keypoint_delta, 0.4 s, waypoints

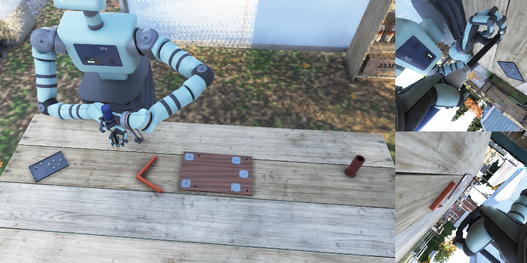R -334 1034 768, 5 17 -98, 100 0 5, 0, tips 15 34 90, 16 43 91, 5 36 58. L -383 882 752, -91 14 -40, 38 -14 -92, 0, tips 31 -55 85, 16 -29 61, 5 -28 60. Base. Camera 1905, 0 77 64, 100 0 0

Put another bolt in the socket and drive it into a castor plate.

R500500500t501501499i501498499m500500500 L500499500500501500500501500t497491495i502493481m500491487
